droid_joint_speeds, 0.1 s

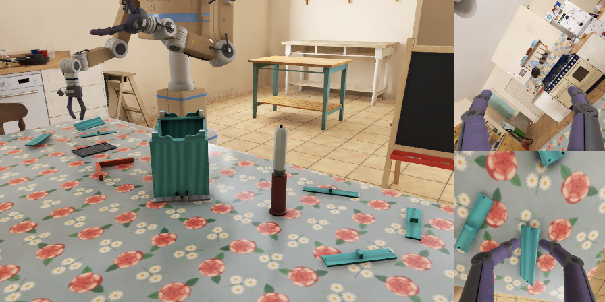R joints 19 5 2 65 -26 -82 102, 403 -294 68, 1 0 -100, 18 -98 0, 31, tips 0 -24 146, 0 24 147. L joints 14 17 -14 108 17 -18 49, 586 310 518, 97 4 23, 21 -60 -78, 126, tips 0 75 146, 0 -74 147. Torso joints 676. Base. Camera 1276 1351 494, -72 -60 -33, -64 77 -1

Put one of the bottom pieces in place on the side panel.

[0.03, 0.08, -0.09, -0.27, 0.09, 0.26, -0.04, 0.75, 0.000, 0.000, 0.000, 0.000, 0.000, 0.000, 0.00, 0.00, 0.00, 0.00, 0.00, 0.00, 0.00, 0.00, 0.000, 0.000, 0.000, 0.000, 0.000, 0.000, 0.000, 0.000, 0.000, 0.00]
